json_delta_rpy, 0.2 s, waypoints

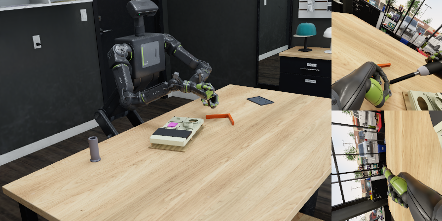R 710 -188 234, 70 62 35, 68 -42 -61, 0, tips 64 95 80, 22 32 66, 5 28 63, -11 27 62, -28 38 71. L 604 -105 71, 36 -79 -50, -86 -48 15, 0, tips 18 -39 106, 19 -52 108, 7 -44 67, -10 -41 60, -22 -41 54. Base. Camera 1712 -1724 731, -62 71 -32, 76 64 -6

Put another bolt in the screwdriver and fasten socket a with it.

{"right": {"position": {"x": -0.1, "y": 0.8, "z": 0.5}, "rotation": {"roll": 0.0, "pitch": 0.3, "yaw": 0.0}, "thumb": {"thumb_x": -1.0, "thumb_y": 0.6, "thumb_z": 0.0}, "index": {"index_x": -0.3, "index_y": 3.3, "index_z": -4.2}, "middle": {"middle_x": 0.1, "middle_y": 5.0, "middle_z": -5.4}, "ring": {"ring_x": -0.2, "ring_y": 2.9, "ring_z": -4.8}, "little": {"little_x": 0.0, "little_y": 0.3, "little_z": -1.6}}, "left": {"position": {"x": -0.2, "y": -0.2, "z": 1.2}, "thumb": {"thumb_x": 0.0, "thumb_y": -2.5, "thumb_z": -1.2}, "index": {"index_x": 1.1, "index_y": 2.3, "index_z": -2.2}, "middle": {"middle_x": 0.0, "middle_y": -0.1, "middle_z": 0.0}, "ring": {"ring_x": -0.1, "ring_y": 0.2, "ring_z": 0.3}, "little": {"little_x": 0.2, "little_y": 0.0, "little_z": -0.1}}}
